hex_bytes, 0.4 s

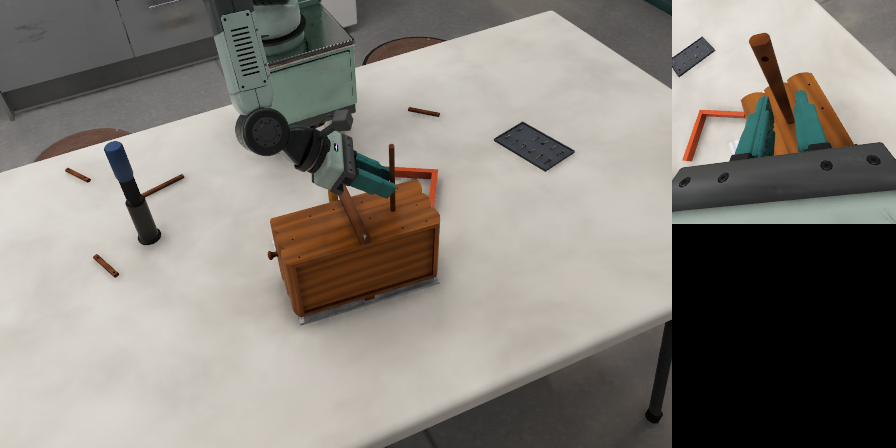R 26 703 798, 83 56 4, 4 1 -100, 25. Camera 920, -5 70 71, 100 8 0

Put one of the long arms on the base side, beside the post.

86B7F781F7FC1E9804BCB
